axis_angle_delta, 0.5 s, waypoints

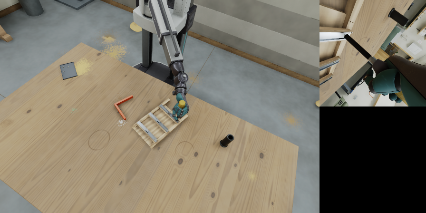R 669 508 143, 97 -18 -14, 15 96 -22, 0, tips 36 64 102, 19 31 74, 5 29 74, -9 26 68, -20 27 67. Base. Camera 1121 610 943, -50 -21 -84, -49 87 7

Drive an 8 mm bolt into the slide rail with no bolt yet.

position: 0.0 0.0 0.0; rotation: 0.38 0.92 -0.12 0.3; thumb: -0.2 0.3 -0.1; index: 0.1 -0.1 -0.7; middle: 0.0 0.0 0.0; ring: 0.0 0.1 -0.7; little: 0.2 0.0 -1.5
base: 0.0 0.0 0.0
